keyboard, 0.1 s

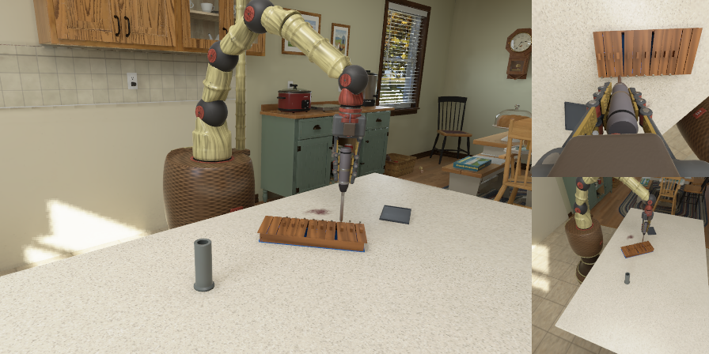R 242 289 1082, -1 100 3, -98 -1 17, 32. Base. Camera 474, 0 27 96, 100 -2 0

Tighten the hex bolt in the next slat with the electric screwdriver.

> x32
